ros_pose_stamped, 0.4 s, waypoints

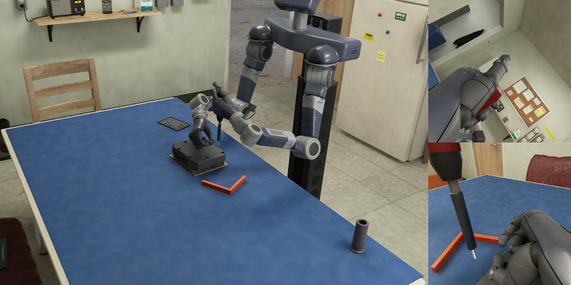R 520 80 868, -16 69 -71, 88 42 22, 4, tips 18 33 106, 18 60 108, 7 43 75, -10 40 66, -21 39 60. L 459 72 1103, -49 -81 34, -87 44 -21, 0, tips 68 -94 79, 22 -48 91, 5 -38 81, -11 -33 69, -28 -40 73. Base. Camera 1361 1496 1728, -46 -76 -45, -86 51 2
right_pose: {position: {x: 0.5202, y: 0.0800, z: 0.8682}, orientation: {x: -0.456, y: -0.803, z: -0.283, w: 0.258}}
right_gripper: {position: 0.0036}
right_thumb: {thumb_x: 0.0179, thumb_y: 0.0333, thumb_z: 0.1059}
right_index: {index_x: 0.0182, index_y: 0.0605, index_z: 0.1079}
right_middle: {middle_x: 0.0066, middle_y: 0.0434, middle_z: 0.0745}
right_ring: {ring_x: -0.0102, ring_y: 0.0402, ring_z: 0.0662}
right_little: {little_x: -0.0214, little_y: 0.0390, little_z: 0.0596}
left_pose: {position: {x: 0.4587, y: 0.0718, z: 1.1035}, orientation: {x: 0.223, y: -0.532, z: 0.480, w: 0.661}}
left_gripper: {position: 0.0000}
left_thumb: {thumb_x: 0.0682, thumb_y: -0.0941, thumb_z: 0.0789}
left_index: {index_x: 0.0215, index_y: -0.0483, index_z: 0.0907}
left_middle: {middle_x: 0.0052, middle_y: -0.0377, middle_z: 0.0812}
left_ring: {ring_x: -0.0108, ring_y: -0.0326, ring_z: 0.0691}
left_little: {little_x: -0.0275, little_y: -0.0404, little_z: 0.0733}
base: {forward: 0.0000, left: 0.0000, turn_left: 0.000}

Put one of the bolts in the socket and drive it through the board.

right_pose: {position: {x: 0.5081, y: 0.0655, z: 0.8492}, orientation: {x: -0.415, y: -0.872, z: -0.203, w: 0.162}}
right_gripper: {position: 0.0038}
right_thumb: {thumb_x: 0.0180, thumb_y: 0.0332, thumb_z: 0.1060}
right_middle: {middle_x: 0.0066, middle_y: 0.0435, middle_z: 0.0747}
right_ring: {ring_x: -0.0102, ring_y: 0.0402, ring_z: 0.0665}
right_little: {little_x: -0.0210, little_y: 0.0389, little_z: 0.0591}
left_pose: {position: {x: 0.4309, y: 0.0471, z: 1.0802}, orientation: {x: 0.222, y: -0.555, z: 0.449, w: 0.664}}
left_gripper: {position: 0.0002}
left_thumb: {thumb_x: 0.0648, thumb_y: -0.0952, thumb_z: 0.0796}
left_index: {index_x: 0.0216, index_y: -0.0466, index_z: 0.0866}
left_middle: {middle_x: 0.0051, middle_y: -0.0390, middle_z: 0.0752}
left_ring: {ring_x: -0.0111, ring_y: -0.0341, ring_z: 0.0649}
left_little: {little_x: -0.0275, little_y: -0.0404, little_z: 0.0706}
base: {forward: -0.0002, left: 0.0002, turn_left: 0.000}
